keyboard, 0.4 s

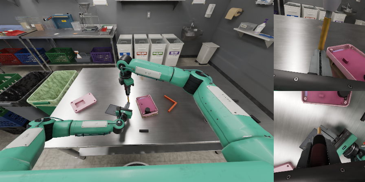R -66 463 459, -1 100 0, 53 0 -85, 30. L -68 607 449, 22 16 96, 97 0 -23, 2. Base. Camera 706, 0 72 70, 100 0 0

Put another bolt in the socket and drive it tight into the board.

R> a1 s1 x20 L> r1 x2
